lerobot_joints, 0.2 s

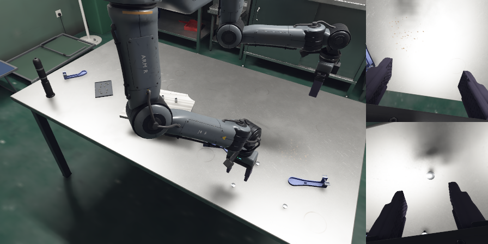R joints 3 12 -53 73 -22 -64 -16, 265 -40 94, 1 0 -100, -100 2 -1, 60. L joints -3 -1 16 103 0 -100 -17, 399 352 296, 0 0 -100, 0 100 0, 94. Torso joints 732. Base. Camera 396 -662 900, -38 63 -68, 85 52 1
{"right_j1.pos": 3.2, "right_j2.pos": 11.6, "right_j3.pos": -53.1, "right_j4.pos": 73.2, "right_j5.pos": -21.5, "right_j6.pos": -64.1, "right_j7.pos": -16.1, "right_grip.pos": 64, "left_j1.pos": -3.0, "left_j2.pos": -0.8, "left_j3.pos": 16.2, "left_j4.pos": 102.8, "left_j5.pos": 0.4, "left_j6.pos": -99.7, "left_j7.pos": -16.7, "left_grip.pos": 100, "t1.pos": 731.9, "forward.pos": 0.0, "left.pos": 0.0, "turn_left.pos": 0.0}

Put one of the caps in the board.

{"right_j1.pos": 5.7, "right_j2.pos": 9.8, "right_j3.pos": -57.8, "right_j4.pos": 64.3, "right_j5.pos": -18.5, "right_j6.pos": -57.5, "right_j7.pos": -18.5, "right_grip.pos": 64, "left_j1.pos": -3.0, "left_j2.pos": -0.8, "left_j3.pos": 16.3, "left_j4.pos": 102.8, "left_j5.pos": 0.4, "left_j6.pos": -99.7, "left_j7.pos": -16.7, "left_grip.pos": 100, "t1.pos": 732.0, "forward.pos": -0.1, "left.pos": 0.1, "turn_left.pos": 0.0}
